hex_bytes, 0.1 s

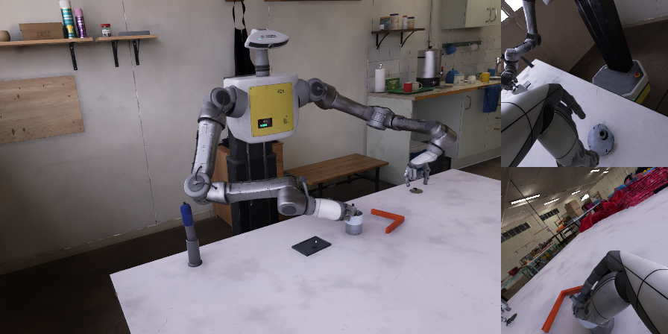R 313 568 1277, 67 36 64, 69 1 -73, 9, tips 16 33 134, 16 68 135, 7 47 80, -11 43 71. L 698 621 1624, 1 100 0, 99 -1 13, 39, tips 12 -12 134, 16 -88 136, 7 -47 80, -11 -43 71. Base. Camera 1427, -2 29 96, 100 7 0

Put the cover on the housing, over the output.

800800800800800800E888008008008008008008008008008008008008008008008008008009238017ED800800800800800800800800800800800800800
